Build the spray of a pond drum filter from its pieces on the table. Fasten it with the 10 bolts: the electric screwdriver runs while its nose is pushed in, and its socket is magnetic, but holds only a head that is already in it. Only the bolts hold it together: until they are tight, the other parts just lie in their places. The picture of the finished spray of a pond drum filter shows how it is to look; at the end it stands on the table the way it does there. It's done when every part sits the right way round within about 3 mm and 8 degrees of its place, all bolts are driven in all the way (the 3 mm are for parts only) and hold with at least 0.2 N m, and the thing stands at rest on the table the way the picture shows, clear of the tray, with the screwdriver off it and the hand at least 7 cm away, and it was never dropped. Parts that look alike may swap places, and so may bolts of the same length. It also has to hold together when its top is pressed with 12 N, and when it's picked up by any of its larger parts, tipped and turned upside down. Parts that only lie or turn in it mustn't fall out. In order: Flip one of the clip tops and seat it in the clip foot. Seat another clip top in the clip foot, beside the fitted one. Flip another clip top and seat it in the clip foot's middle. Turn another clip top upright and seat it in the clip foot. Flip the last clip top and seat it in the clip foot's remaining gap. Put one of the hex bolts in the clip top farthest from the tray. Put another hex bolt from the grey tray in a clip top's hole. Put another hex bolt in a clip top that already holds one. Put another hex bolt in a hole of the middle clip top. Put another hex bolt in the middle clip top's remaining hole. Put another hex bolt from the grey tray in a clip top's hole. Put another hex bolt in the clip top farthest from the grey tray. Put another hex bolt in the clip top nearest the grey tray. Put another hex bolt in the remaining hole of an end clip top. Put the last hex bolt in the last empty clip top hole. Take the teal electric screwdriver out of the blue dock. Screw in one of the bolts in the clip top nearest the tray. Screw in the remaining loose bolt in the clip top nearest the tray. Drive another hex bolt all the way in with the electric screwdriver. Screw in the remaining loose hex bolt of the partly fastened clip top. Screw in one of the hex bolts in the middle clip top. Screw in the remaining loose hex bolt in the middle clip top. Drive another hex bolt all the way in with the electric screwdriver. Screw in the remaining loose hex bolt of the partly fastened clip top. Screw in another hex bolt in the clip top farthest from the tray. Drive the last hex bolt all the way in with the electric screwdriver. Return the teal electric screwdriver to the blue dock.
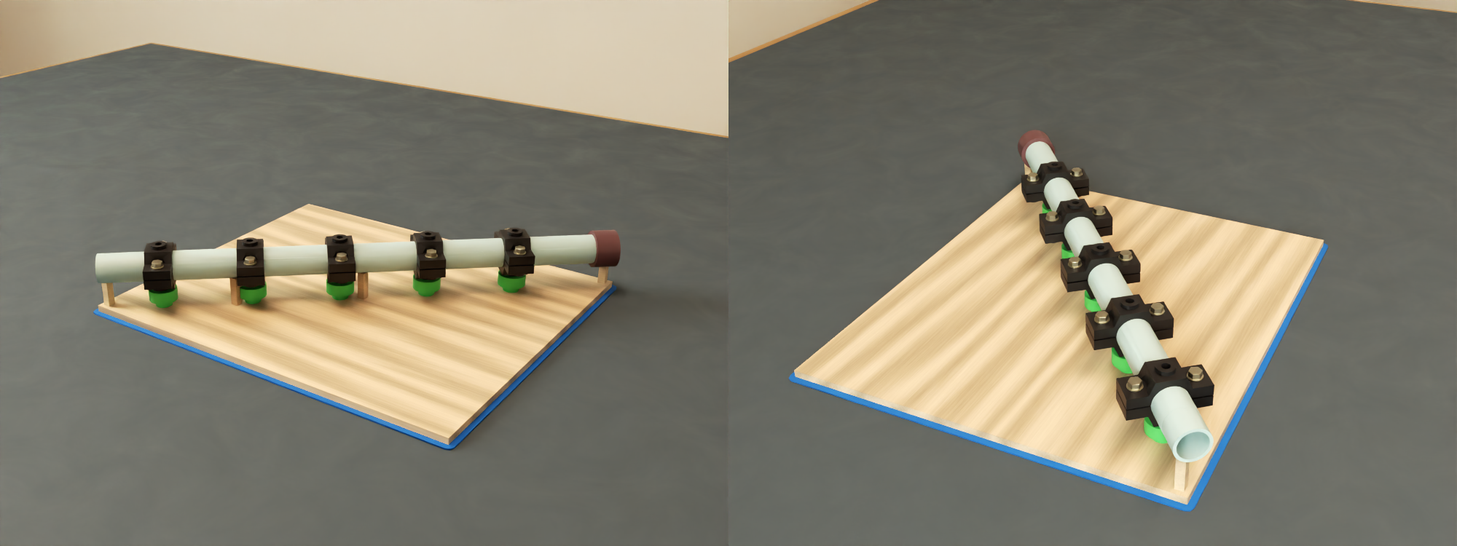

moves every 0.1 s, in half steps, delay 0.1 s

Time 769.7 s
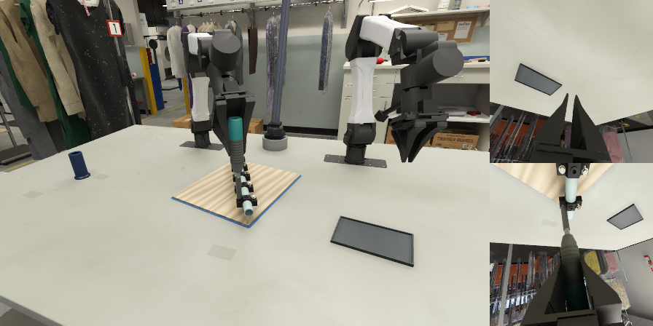C524 R496552384524566428595498530030 L591568389501592462600498498012

hold
hold
hold
hold
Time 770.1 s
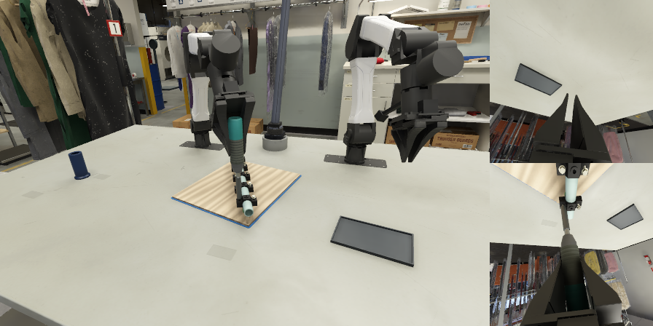C524 R496552384524566428595498530030 L591568389501592462600498498012

hold
hold
hold
hold
